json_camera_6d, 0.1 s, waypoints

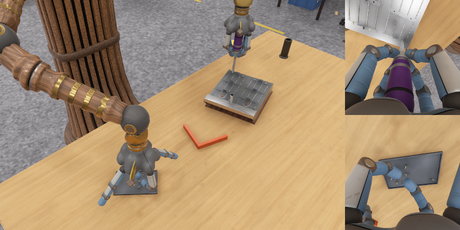R -105 220 996, -1 74 68, -63 -53 57, 13, tips 0 -16 163, 146 0 158, 0 16 162, -146 0 158. L 285 -285 1341, 1 75 66, -82 38 -43, 20, tips 0 21 177, 22 1 177, 1 -19 177, -17 0 177. Base. Camera 1630, 0 -74 -68
{"right": {"position": [-0.105, 0.220, 0.996], "rotation": [-0.777, 0.422, -0.467, -0.630, -0.530, 0.568], "gripper": 0.013, "thumb": [0.000, -0.016, 0.163], "index": [0.146, 0.000, 0.158], "middle": [0.000, 0.016, 0.162], "ring": [-0.146, 0.000, 0.158]}, "left": {"position": [0.285, -0.285, 1.341], "rotation": [0.573, 0.535, -0.621, -0.820, 0.381, -0.427], "gripper": 0.020, "thumb": [0.000, 0.021, 0.177], "index": [0.022, 0.001, 0.177], "middle": [0.001, -0.019, 0.177], "ring": [-0.017, 0.000, 0.177]}, "base": [0.000, 0.000, 0.000]}

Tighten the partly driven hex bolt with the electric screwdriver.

{"right": {"position": [-0.104, 0.220, 0.996], "rotation": [-0.782, 0.414, -0.465, -0.623, -0.536, 0.570], "gripper": 0.012, "thumb": [0.000, -0.016, 0.163], "index": [0.145, 0.000, 0.158], "middle": [0.000, 0.016, 0.162], "ring": [-0.146, 0.000, 0.158]}, "left": {"position": [0.284, -0.282, 1.339], "rotation": [0.572, 0.538, -0.619, -0.820, 0.381, -0.427], "gripper": 0.004, "thumb": [0.003, 0.003, 0.167], "index": [-0.009, 0.004, 0.156], "middle": [0.005, 0.005, 0.161], "ring": [0.002, -0.003, 0.166]}, "base": [0.000, 0.000, -0.001]}
